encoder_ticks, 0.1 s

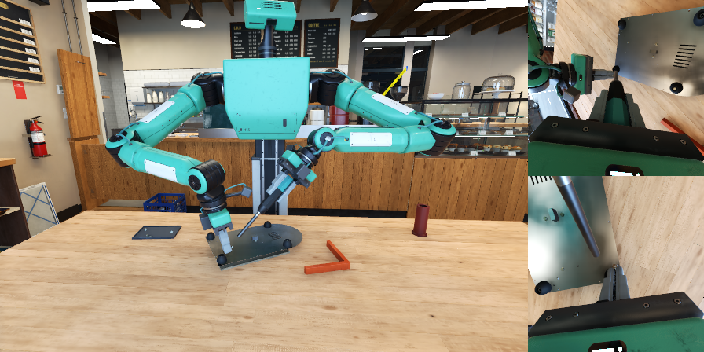R joints 54 31 -79 95 -112 78 124, 529 -79 72, -8 18 -98, 89 46 1, 2. L joints 51 49 -78 130 48 -48 -74, 448 50 201, 29 -64 -71, -30 65 -70, 28. Torso joints 724. Base. Camera 1146 82 431, -97 -9 -24, -9 100 -1
2665,2396,1155,3130,778,2936,3456,2,2624,2609,1159,3525,2591,1503,1205,28,724,0,0,2048

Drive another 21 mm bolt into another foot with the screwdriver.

2672,2376,1158,3129,771,2953,3510,0,2624,2610,1160,3526,2590,1504,1207,0,724,0,0,2048
